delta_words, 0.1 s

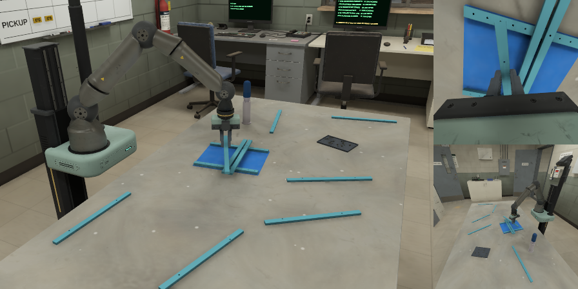R 27 665 1433, 1 100 1, 100 -1 0, 17. Base. Camera 725, -1 42 91, 100 2 0

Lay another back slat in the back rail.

R right 15 down 3 away 32 cw 9 close 6
